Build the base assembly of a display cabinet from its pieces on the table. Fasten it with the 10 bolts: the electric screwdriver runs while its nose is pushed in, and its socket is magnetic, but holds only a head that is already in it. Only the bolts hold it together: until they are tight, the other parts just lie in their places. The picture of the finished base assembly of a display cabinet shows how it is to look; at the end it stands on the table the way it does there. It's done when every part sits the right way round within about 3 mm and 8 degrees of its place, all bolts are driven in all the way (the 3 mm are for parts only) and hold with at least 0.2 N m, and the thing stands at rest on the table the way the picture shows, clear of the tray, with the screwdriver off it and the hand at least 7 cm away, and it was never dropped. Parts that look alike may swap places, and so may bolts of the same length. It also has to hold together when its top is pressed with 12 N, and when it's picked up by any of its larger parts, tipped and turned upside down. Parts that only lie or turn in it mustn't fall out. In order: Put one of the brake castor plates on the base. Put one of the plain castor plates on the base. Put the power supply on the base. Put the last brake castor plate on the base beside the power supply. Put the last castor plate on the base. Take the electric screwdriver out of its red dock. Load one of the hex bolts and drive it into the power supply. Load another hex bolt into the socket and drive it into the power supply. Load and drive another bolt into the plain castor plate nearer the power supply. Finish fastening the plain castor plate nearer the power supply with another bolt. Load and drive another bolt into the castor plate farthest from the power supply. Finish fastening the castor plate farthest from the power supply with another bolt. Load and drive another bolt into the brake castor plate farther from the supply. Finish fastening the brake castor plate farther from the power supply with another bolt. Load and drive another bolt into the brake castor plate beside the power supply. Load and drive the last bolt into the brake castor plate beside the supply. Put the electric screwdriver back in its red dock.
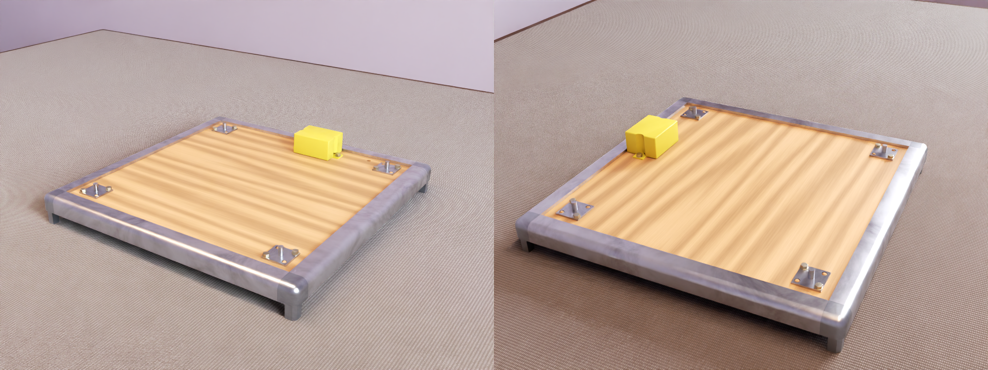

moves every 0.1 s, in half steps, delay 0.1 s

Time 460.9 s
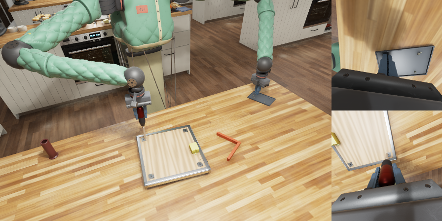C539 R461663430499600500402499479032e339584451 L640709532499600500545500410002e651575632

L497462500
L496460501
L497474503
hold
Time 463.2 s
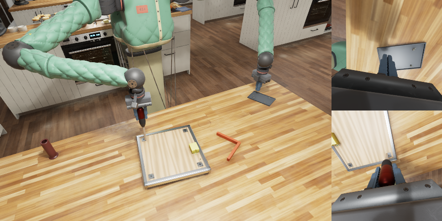C539 R461664430499600500402499479032e339584451 L640702532499600500545500411001e651573635

R497498503
hold
R497498503
R497498503
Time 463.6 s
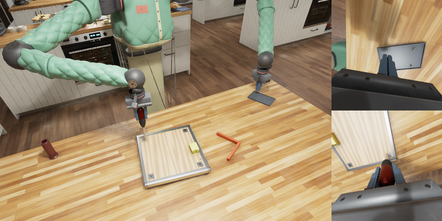C539 R461664430499600500402499479032e339584451 L640702532499600500545500411001e651573635

R494498503
hold
R494498500
hold
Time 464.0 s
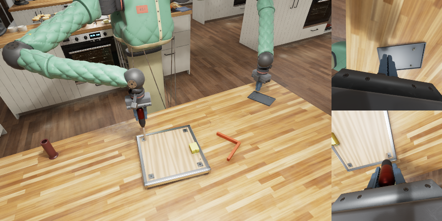C539 R461665430499600500402499479032e338584451 L640702532499600500545500411001e651573635

R496500498
R499498499
hold
R499498501
